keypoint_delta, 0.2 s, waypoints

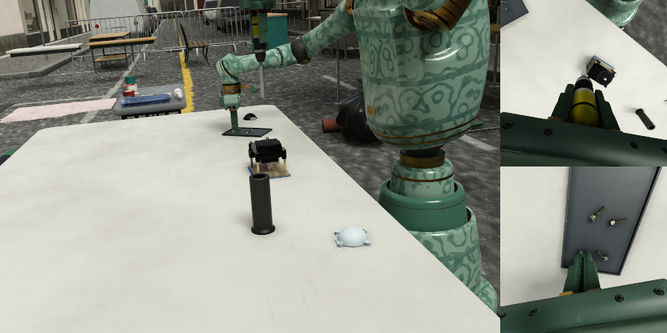R -85 413 1748, 0 100 0, -6 0 -100, 3. L 17 92 1371, -1 100 -1, 47 0 -88, 31. Base. Camera 428, -2 31 95, 100 8 0

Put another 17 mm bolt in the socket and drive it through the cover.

R500500500500500495501500504 L500500499495499509504499492
